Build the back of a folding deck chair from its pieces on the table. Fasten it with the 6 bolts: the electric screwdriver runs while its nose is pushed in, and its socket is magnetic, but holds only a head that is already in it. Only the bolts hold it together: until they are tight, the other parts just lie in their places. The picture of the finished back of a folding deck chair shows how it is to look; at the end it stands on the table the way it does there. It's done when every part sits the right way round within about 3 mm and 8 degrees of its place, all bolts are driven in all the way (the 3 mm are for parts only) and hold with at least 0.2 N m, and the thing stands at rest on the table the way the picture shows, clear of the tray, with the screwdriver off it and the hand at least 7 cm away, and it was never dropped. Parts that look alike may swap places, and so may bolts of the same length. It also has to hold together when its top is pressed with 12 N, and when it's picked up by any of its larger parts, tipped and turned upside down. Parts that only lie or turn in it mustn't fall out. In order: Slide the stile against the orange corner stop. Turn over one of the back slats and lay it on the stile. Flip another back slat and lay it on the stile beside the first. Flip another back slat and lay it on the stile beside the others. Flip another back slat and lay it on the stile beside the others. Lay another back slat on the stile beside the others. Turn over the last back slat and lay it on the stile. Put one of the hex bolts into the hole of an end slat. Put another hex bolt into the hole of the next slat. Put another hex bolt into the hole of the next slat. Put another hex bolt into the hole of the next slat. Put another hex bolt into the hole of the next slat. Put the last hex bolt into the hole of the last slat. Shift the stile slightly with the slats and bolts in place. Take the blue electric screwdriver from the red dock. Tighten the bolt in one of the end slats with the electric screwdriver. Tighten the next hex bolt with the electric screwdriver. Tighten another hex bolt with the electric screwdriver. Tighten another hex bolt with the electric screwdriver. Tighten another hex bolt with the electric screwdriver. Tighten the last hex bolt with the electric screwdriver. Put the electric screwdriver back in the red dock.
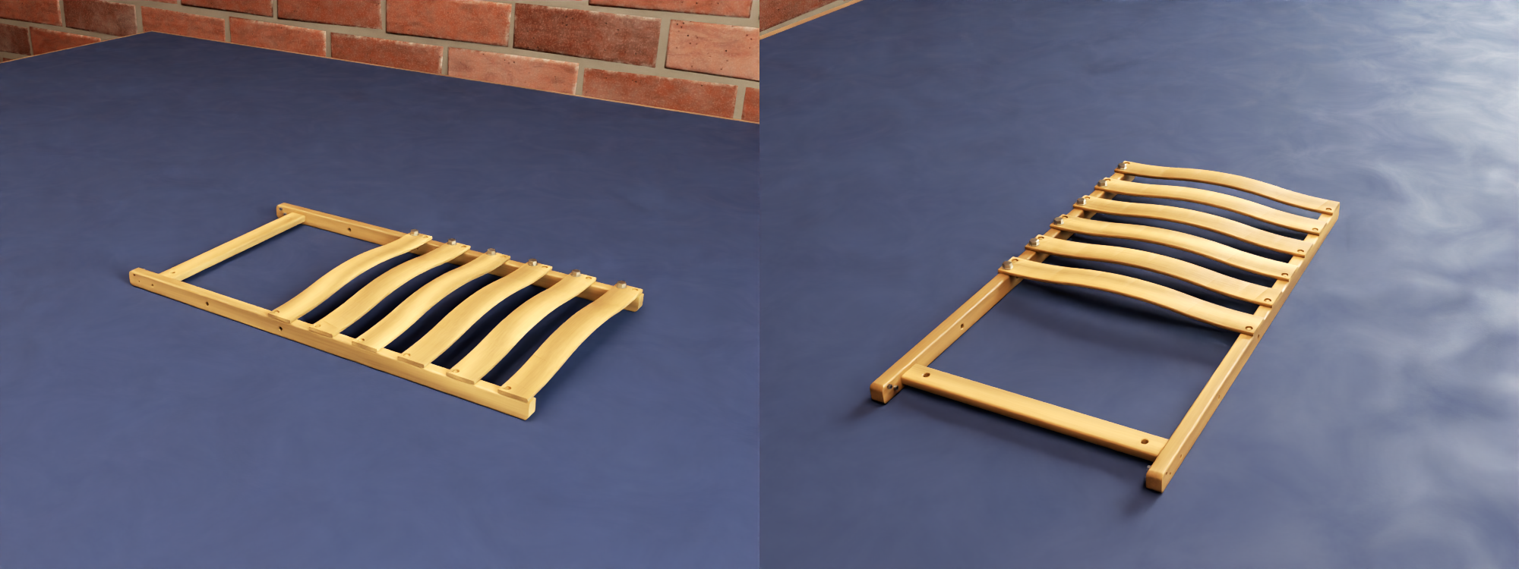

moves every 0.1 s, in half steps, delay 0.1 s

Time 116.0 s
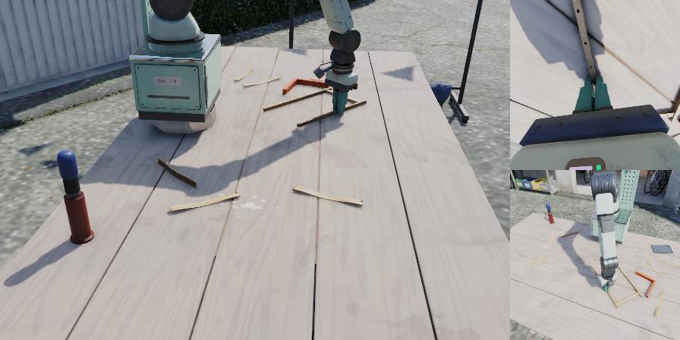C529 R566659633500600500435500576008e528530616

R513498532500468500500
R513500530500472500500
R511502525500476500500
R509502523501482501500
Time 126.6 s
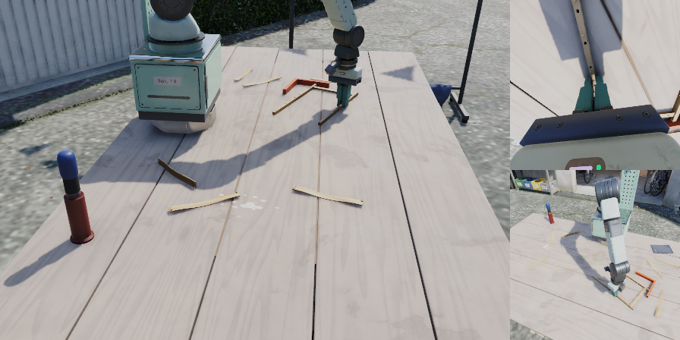C529 R571659645500600500415500553008e530535621

R500502500500500500500
hold
hold
R500488500500498500500
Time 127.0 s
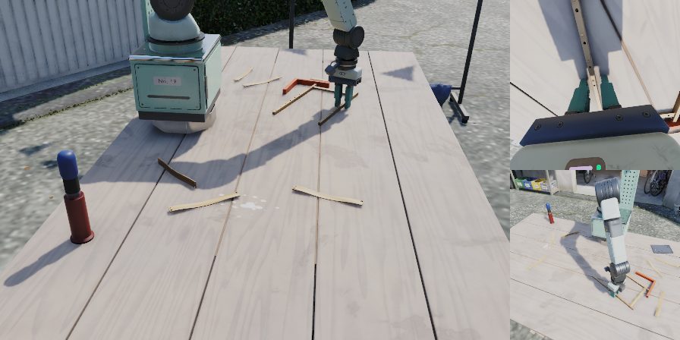C529 R571660645500600500415500553024e530535621

R501470501500496500500
R503458511497484500500
R503454525494468500540
R506458542493454501540
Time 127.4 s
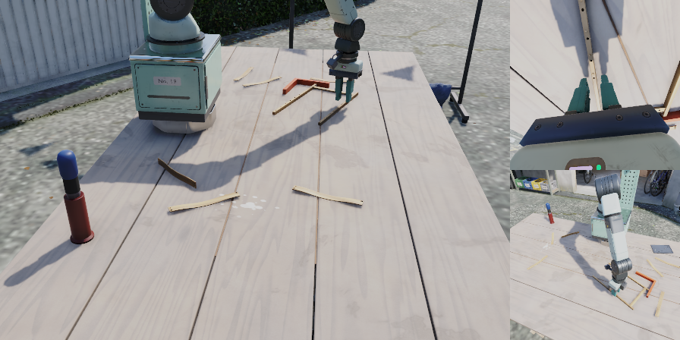C529 R571653647500600498411501546024e528531620

R512460554492448503540
R513468561493446504537
R514472568494444503500
R514476573496444504500
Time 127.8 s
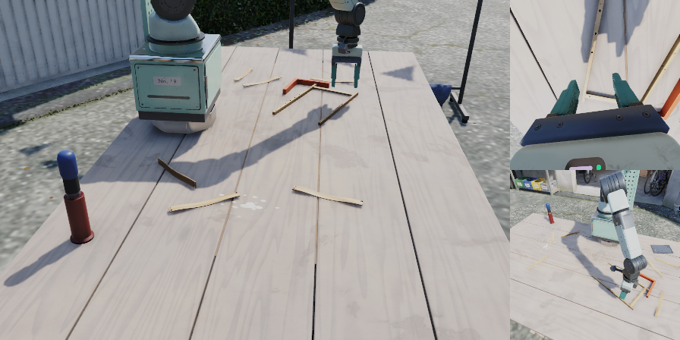C529 R573645658500600493400500510069e527530625

R514478579496444504500
R513482578499444504500
R510484578501444504500
R510488578501444504500
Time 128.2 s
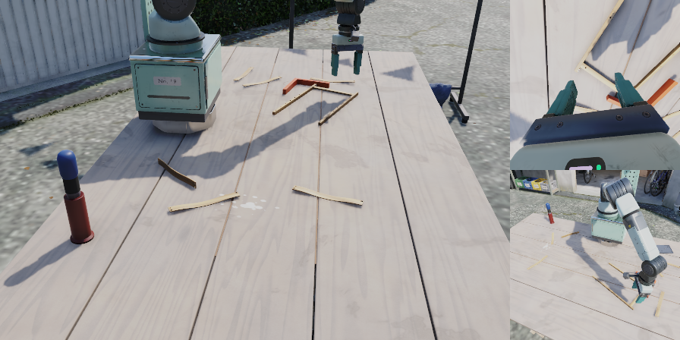C529 R576641674500600491405497469070e527535633

R510492578501444504500
R507496575503446503500
R506496574504444504500
R505496566506446503500
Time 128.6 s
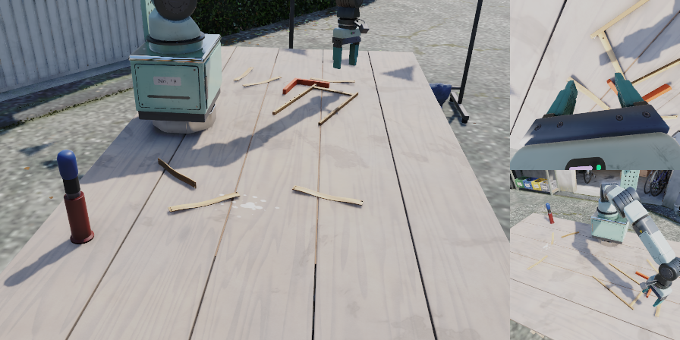C529 R578639691500600493425495434070e527544641

R502500564507444501500
R500506551507448501500
R499512538507454501500
R500516523506466500500
